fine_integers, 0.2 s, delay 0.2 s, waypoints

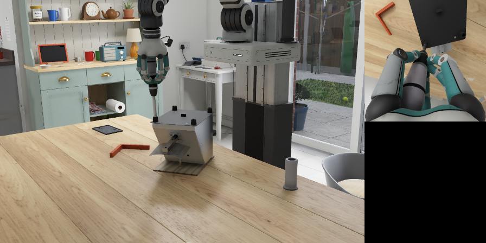R 586 171 341, -5 -8 -100, 55 83 -10, 18, tips 0 -31 149, 15 -3 146, 6 7 141, -5 9 142, -18 3 145. Base. Camera 1339 1481 571, -54 -81 -24, -83 56 -2
58622,17078,34100,-8976,-29839,1469,1760,0,-3108,14916,1525,-290,14575,565,653,14073,-517,934,14215,-1751,341,14474,0,0,0

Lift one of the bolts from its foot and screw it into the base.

58788,16966,34100,-12283,-28550,1356,261,-100,251,13056,225,-490,13874,-549,-53,13251,383,-265,13215,746,-1661,13272,-53,-1,3
